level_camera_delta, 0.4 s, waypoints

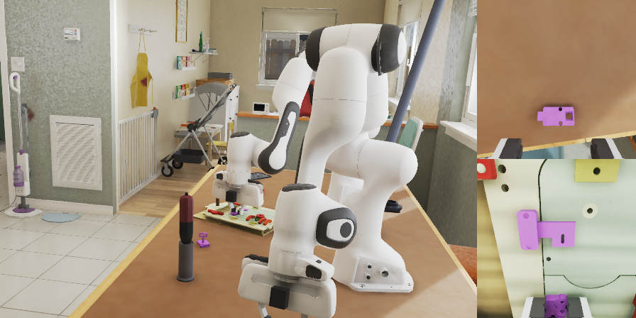R 17 553 1639, 0 100 0, 84 0 -54, 17. L 112 531 870, -8 98 -20, 90 -1 -43, 56. Camera 590, 1 22 98, 100 -4 0

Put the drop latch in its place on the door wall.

R500502499500500500483 L498512498501500501494
